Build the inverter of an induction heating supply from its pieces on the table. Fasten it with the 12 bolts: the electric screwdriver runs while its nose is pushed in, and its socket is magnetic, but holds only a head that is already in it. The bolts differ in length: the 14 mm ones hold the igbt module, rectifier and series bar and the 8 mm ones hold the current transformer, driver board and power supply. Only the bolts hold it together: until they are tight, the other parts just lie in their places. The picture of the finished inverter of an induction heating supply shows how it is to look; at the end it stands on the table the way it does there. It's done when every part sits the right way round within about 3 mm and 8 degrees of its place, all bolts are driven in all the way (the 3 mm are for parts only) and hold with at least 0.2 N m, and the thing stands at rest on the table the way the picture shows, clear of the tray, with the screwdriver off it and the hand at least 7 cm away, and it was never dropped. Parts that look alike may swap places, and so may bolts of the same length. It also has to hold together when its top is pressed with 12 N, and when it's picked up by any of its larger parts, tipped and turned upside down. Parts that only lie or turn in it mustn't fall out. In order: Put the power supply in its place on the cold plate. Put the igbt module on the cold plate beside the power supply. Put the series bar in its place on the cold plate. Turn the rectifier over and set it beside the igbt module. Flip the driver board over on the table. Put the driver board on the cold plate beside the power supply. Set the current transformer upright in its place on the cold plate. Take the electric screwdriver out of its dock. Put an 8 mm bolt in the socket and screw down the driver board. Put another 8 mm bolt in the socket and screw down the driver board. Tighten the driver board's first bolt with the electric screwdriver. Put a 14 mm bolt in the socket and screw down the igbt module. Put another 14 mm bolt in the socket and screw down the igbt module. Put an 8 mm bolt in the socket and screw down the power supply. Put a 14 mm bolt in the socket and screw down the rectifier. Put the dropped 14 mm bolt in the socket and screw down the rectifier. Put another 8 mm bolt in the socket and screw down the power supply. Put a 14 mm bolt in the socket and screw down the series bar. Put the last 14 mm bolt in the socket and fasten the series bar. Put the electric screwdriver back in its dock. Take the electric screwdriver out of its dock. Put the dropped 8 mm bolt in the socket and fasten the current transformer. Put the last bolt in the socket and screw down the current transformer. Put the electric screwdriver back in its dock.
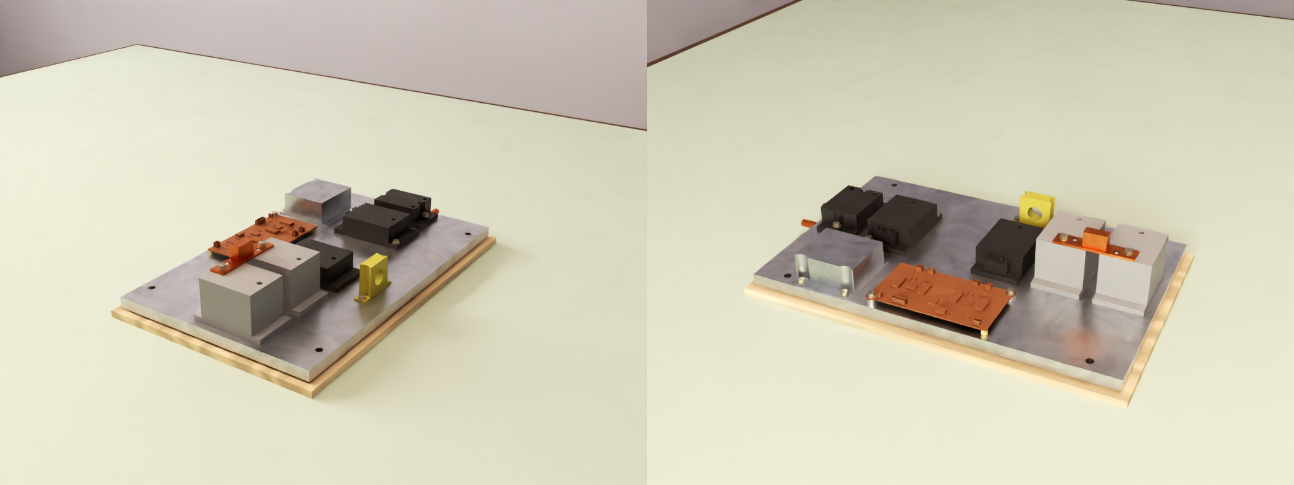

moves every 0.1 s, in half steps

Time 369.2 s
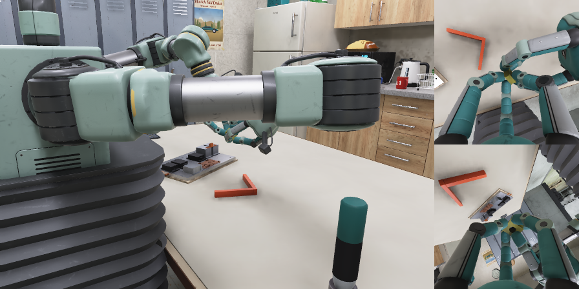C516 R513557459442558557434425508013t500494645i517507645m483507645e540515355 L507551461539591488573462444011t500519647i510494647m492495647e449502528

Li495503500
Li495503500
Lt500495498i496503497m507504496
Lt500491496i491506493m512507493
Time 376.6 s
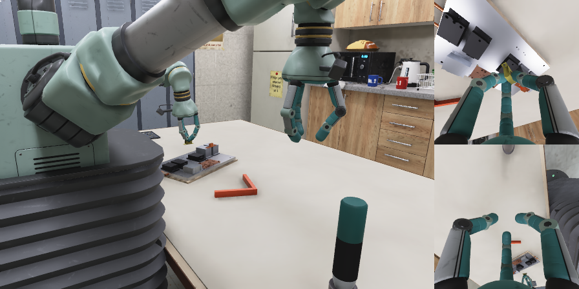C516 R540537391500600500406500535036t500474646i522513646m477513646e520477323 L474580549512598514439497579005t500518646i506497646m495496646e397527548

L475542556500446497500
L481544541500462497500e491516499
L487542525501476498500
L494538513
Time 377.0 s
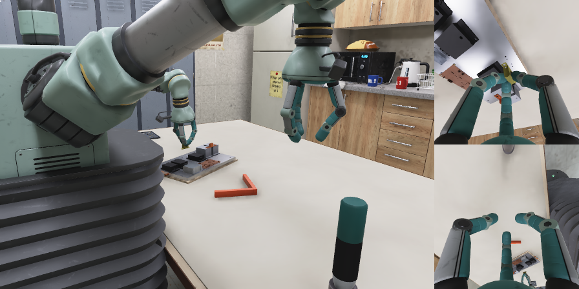C516 R540537391500600500406500535036t500474646i522513646m477513646e520478323 L471588558510598516421498561005t500518646i506497646m495496646e394530548

L497532505
L498524499500498500500
L498514499
hold
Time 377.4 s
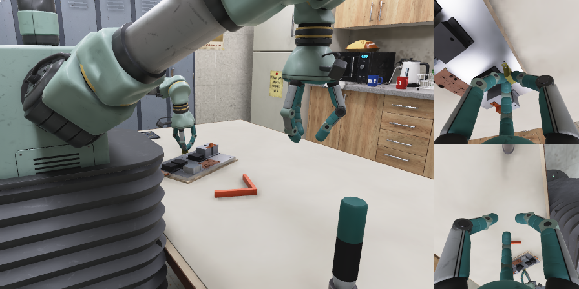C516 R540537391500600500406500535036t500474646i522513646m477513646e520478323 L470592558509598516420498559005t500518646i506497646m495496646e394532547

hold
hold
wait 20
Lt500491496i489506492m512508492
L500498500t500493497i491505494m510506494
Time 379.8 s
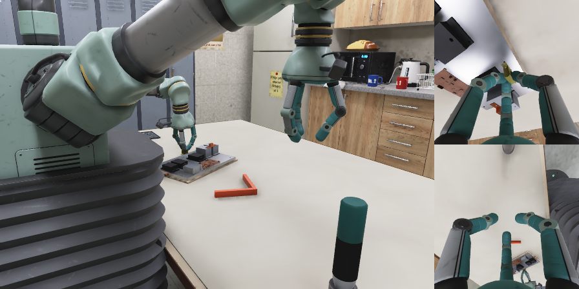C516 R540537391500600500406500535036t500474646i522513646m477513646e520478323 L470593558509598516420498559005t500518646i506496646m495496646e394532547

L500502500501500498500t500494498i493504496m509505496
L500504500502498497500t500495498i494504496m507505496
L500508500i494503497m506504497
L500508500502496497500t500495498i495503497
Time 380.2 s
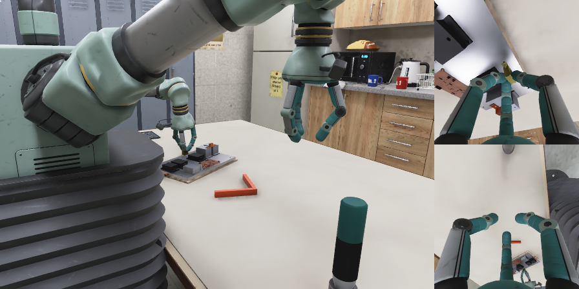C516 R540537391500600500406500535036t500474646i522513646m477513646e520478323 L471594559510598517419498559006t500518646i507496646m495496647e394533547

L500508500502496497500t500496498m505504497
Li495502497
hold
Lt500496499
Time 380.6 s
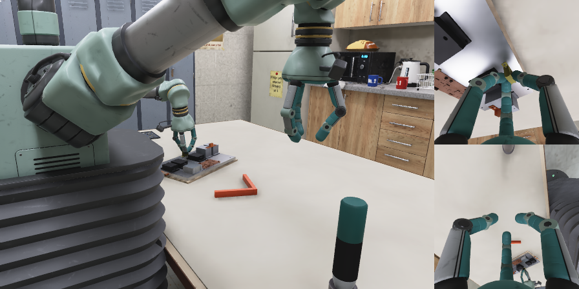C516 R540537391500600500406500535036t500474646i522513646m477513646e520478323 L471595559511598518418499557006t500519646i507496646m495496647e394533547

Li496502498
hold
Lm504503498
hold
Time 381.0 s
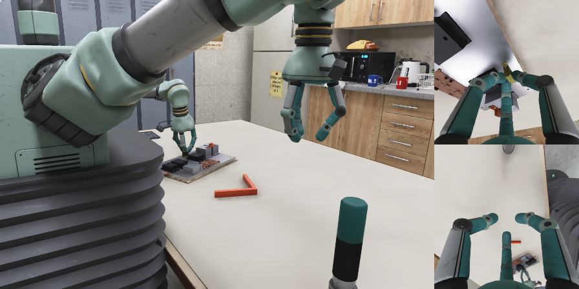C516 R540537391500600500406500535036t500474646i522513646m477513646e520478323 L471595559511598518418499557007t500519647i507496647m495496647e394534547

hold
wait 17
L498498499503500500500
L497498498504500498500
hold
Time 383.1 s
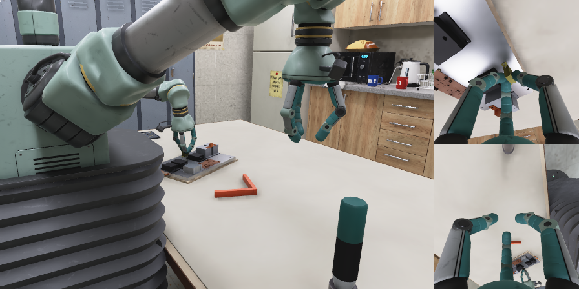C516 R540537391500600500406500535036t500474646i522513646m477513646e520478323 L471595559511598519418498557007t500519647i507496647m495496647e393534547

L497500498504498498500
hold
L498502499
hold
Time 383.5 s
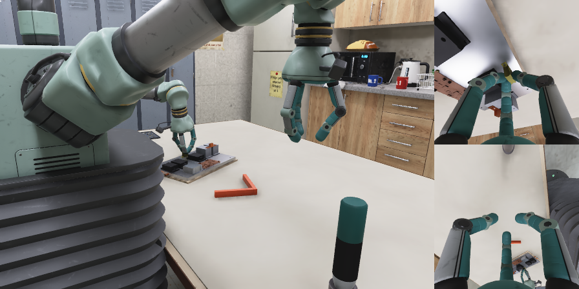C516 R540537391500600500406500535036t500474646i522513646m477513646e520478323 L471595559512597521418498557007t500519647i507496647m495496647e393534547

hold
L500500497
hold
hold
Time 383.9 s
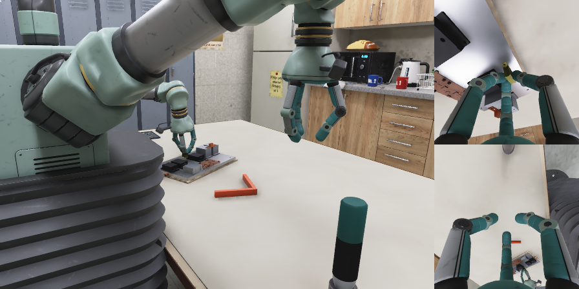C516 R540537391500600500406500535036t500474646i522513646m477513646e520478323 L471596559512597521418498557006t500519647i507496647m495496647e393534547

hold
hold
L498498499
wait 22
Lt500498499i498501499m502502499
Lt500501500i501500500m499500500
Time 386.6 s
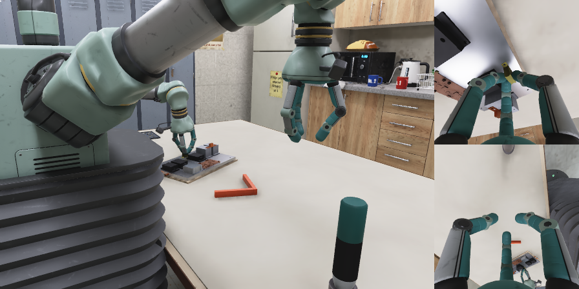C516 R540537391500600500406500535036t500474646i522513646m477513646e520478323 L471596559512597521418498557007t500519647i507496647m495496647e393534547

Lt500502500i501499500m499499500
L497498500t500501500m499499500
Lt500501500i503498500m497498500
Li506496500m492496500
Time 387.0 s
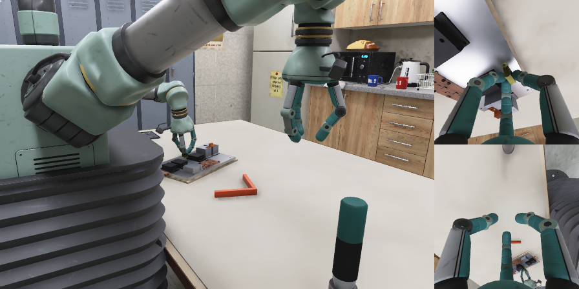C516 R540537391500600500406500535036t500474646i522513646m477513646e520478323 L470596559512597521418498557009t500520647i509495646m493495647e393534547

L497496500t500498500
Lt500496500i504498500
Lt500501500i505497500m494497500
Lt500502500
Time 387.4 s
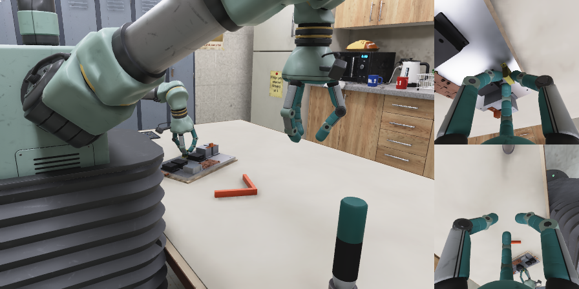C516 R540537391500600500406500535036t500474646i522513646m477513646e520478323 L470596559512597521418498557018t500518647i514492646m486492647e393534547

hold
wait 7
L498496499
L498492499
L498486499
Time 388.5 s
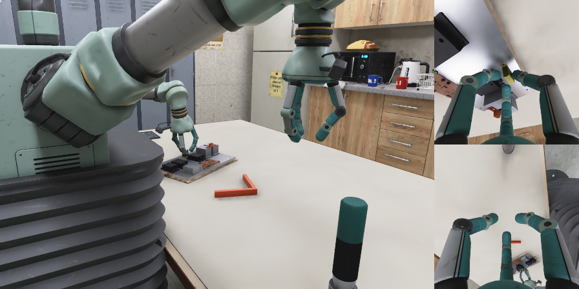C516 R540537391500600500406500535036t500474646i522513646m477513646e520478323 L470596559512597521418498557024t500520647i517490646m483490647e393534547

L498480499
L498470499
L498460499
L500450497
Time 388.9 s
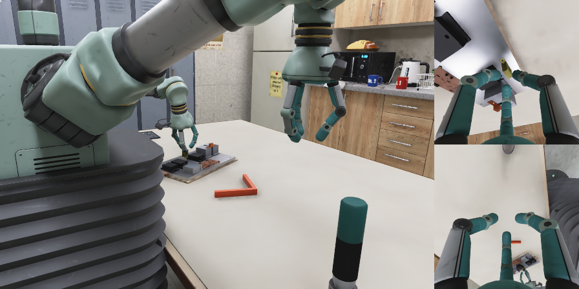C516 R540537391500600500406500535036t500474646i522513646m477513646e520478323 L470591559512597521418498557024t500520647i517490646m483490647e392532547

L500442497
L500442497
L498450499
L498466499
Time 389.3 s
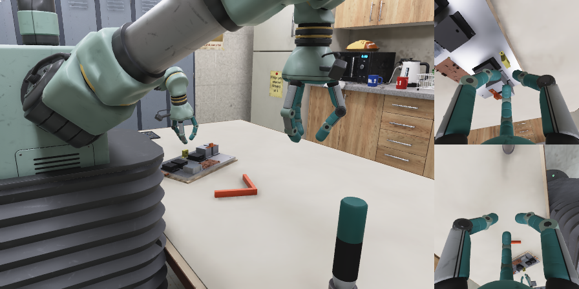C516 R540537391500600500406500535036t500474646i522513646m477513646e520478323 L470583559512597521418498557024t500520647i517490646m483490647e393529548

hold
hold
hold
L498496499
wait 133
Rt500498500i502501500m498501500 Lt500498500i499501500m501501500
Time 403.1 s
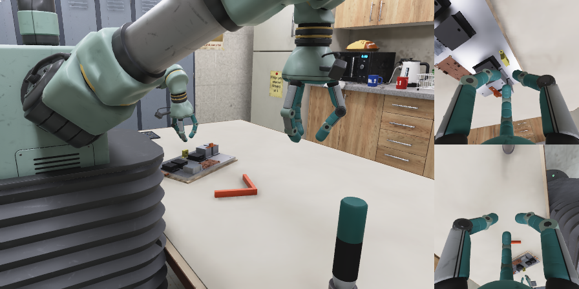C516 R540537391500600500406500535036t500474646i522513646m477513646e520478323 L470582559512597521418498557024t500520647i517490646m483490647e393528548

R499498492t500494500i506503500m495503500 L499494494500502500500t500495500i496502500m504503500
R500498483 L498490489499504502500t500495500
R502498465 L496480478498506503500t500495500i496502500m504502500
R505498447 L494472467497508505500t500496500i496503500m504502500
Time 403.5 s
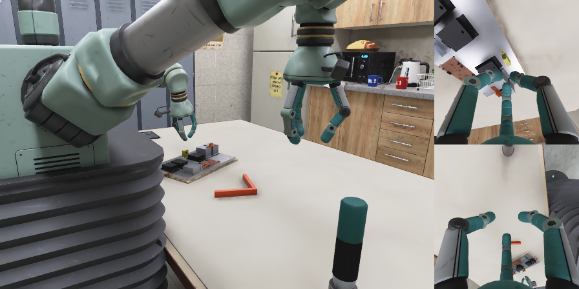C516 R541537388500600500406500535047t500468646i528516646m473516646e519478322 L470580557511597520419498558014t500514647i513492646m487493647e393528548

R508498425e484534442 L493462451494510505500t500495498i494504497m506503497
R511500405 L490454437491514509500t500486493i483510490m517510490
R514500390e473562420 L491444425489518509500t500481489i477513484m524514483
R513502380e470572418 L489438414488520511500t500486492i483510488m517510488
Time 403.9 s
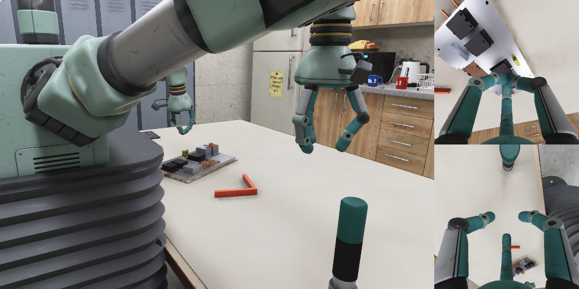C516 R542537376500600500406500535048t500468646i528516646m472516646e515484311 L469574549509598515423497563000t500507644i506497643m494497643e394524548

R513504377 L490434410488522511500t500489494i487507491m514508491
R512504382e466572430 L488432409486522512500t500491495i489506493m512506493
R510510392 L489434412488522511500t500505503i505497504m495497504
R508514408 L490438417488520511500
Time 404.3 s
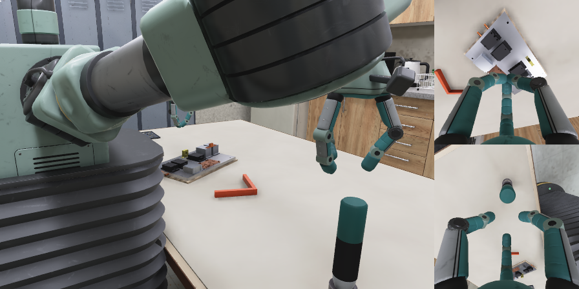C516 R545538357500600501406500535048t500468646i528516646m472516646e510496298 L467564535505600508431497572000t500508645i506497644m494497644e398519548

R505520430 L493446427489518509500
R504522449e486542478 L494456439490516508500
R502520470 L496466453492512504500
R500518483 L496476468493508503500
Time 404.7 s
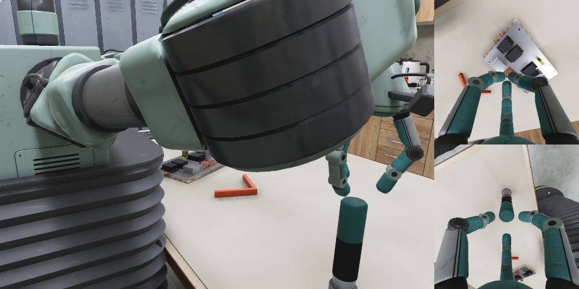C516 R546542347500600500406500535048t500468646i528516646m472516646e506504293 L467556523501600502439499579007t500512647i510494647m490494647e403516548

R499510494 L497484480
L495490489
hold
hold
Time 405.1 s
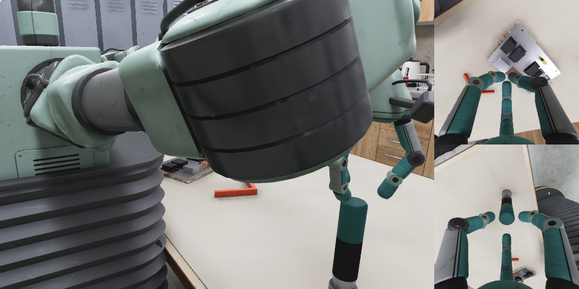C516 R546543347500600500406500535048t500468646i528516646m472516646e506505293 L466555521500600500439500580007t500512647i510494647m490494647e404515548

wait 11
L498498499500502500500
hold
hold
hold
R496502499
